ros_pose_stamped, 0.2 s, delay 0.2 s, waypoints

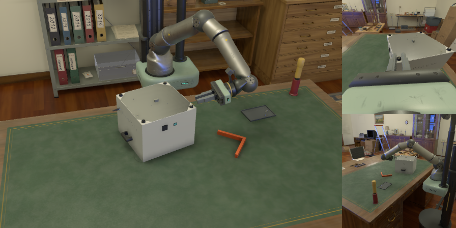R 623 9 227, -3 -98 -21, -100 1 9, 13. Base. Camera 1849 -495 1065, -78 25 -57, 29 96 2
pose: {position: {x: 0.6231, y: 0.0088, z: 0.2275}, orientation: {x: 0.567, y: -0.532, z: 0.416, w: 0.470}}
gripper: {position: 0.0130}
base: {forward: 0.0000, left: 0.0000, turn_left: 0.000}

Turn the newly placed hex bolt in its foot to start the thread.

pose: {position: {x: 0.6230, y: 0.0134, z: 0.2312}, orientation: {x: 0.568, y: -0.530, z: 0.416, w: 0.473}}
base: {forward: 0.0000, left: -0.0001, turn_left: 0.000}
